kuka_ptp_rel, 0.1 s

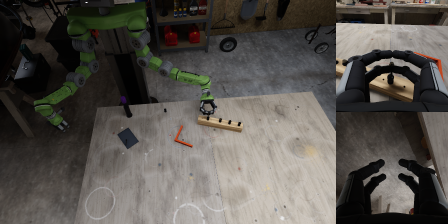R joints 20 14 70 27 122 145 42, 560 -370 137, 0 -1 -100, 50 87 -1, 28, tips 18 -22 147, 18 22 147, -18 22 147, -18 -22 147. L joints 65 4 57 30 95 -78 30, 529 633 138, 96 0 -26, 0 -100 0, 0, tips 18 7 130, 18 -6 129, -18 -8 130, -18 7 130. Torso joints 629. Base. Camera 1316 402 1286, -59 -3 -81, 4 100 -7

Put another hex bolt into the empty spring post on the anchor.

L: PTP_REL {A1 -0.03, A2 0.22, A3 -0.25, A4 -0.14, A5 0.03, A6 0.10, A7 -0.20}
